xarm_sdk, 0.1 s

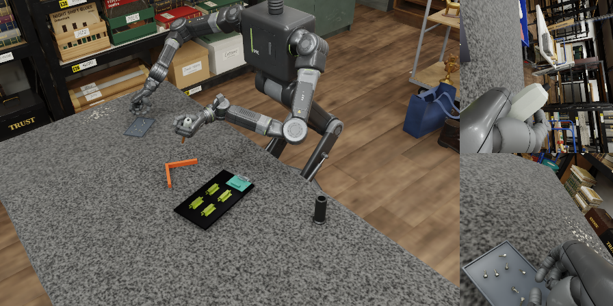R 518 -362 47, 12 17 -98, 81 -59 0, 1, tips 17 35 106, 18 59 108, 7 43 74, -10 40 66, -22 39 59. L 596 65 257, 81 -51 30, -59 -69 42, 0, tips 35 -64 102, 20 -39 66, 5 -38 66, -9 -34 62, -22 -32 59. Base. Camera 1222 1295 1155, -46 -64 -61, -78 62 -5
right.set_servo_cartesian([517.9, -362.2, 46.7, -179.8, -11.8, 54.0])
right.set_gripper_position(7)
right.move_thumb(17.5, 35.3, 106.0)
right.move_index(18.3, 58.9, 107.5)
right.move_middle(6.5, 43.2, 74.1)
right.move_ring(-10.0, 40.1, 65.9)
right.move_little(-21.6, 39.3, 59.0)
left.set_servo_cartesian([595.6, 65.1, 256.9, 54.3, -59.0, 89.4])
left.set_gripper_position(0)
left.move_thumb(34.6, -64.1, 102.2)
left.move_index(20.2, -39.0, 65.9)
left.move_middle(5.5, -37.8, 66.1)
left.move_ring(-9.0, -34.1, 61.7)
left.move_little(-22.3, -32.3, 58.7)
base.move(0.0, 0.0, 0.0)

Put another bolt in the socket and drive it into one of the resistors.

right.set_servo_cartesian([521.4, -364.7, 45.6, -180.2, -11.7, 62.5])
right.set_gripper_position(5)
right.move_index(18.2, 58.7, 107.4)
right.move_middle(6.5, 43.3, 74.3)
right.move_ring(-10.0, 39.3, 65.4)
right.move_little(-21.4, 39.3, 59.1)
left.set_servo_cartesian([595.7, 64.9, 257.4, 54.8, -59.0, 89.0])
left.move_thumb(34.3, -64.9, 102.0)
left.move_index(20.8, -47.8, 58.7)
left.move_middle(5.4, -46.8, 59.2)
left.move_ring(-10.3, -41.1, 54.9)
left.move_little(-22.2, -41.9, 47.3)
base.move(0.0, 0.1, 0.0)
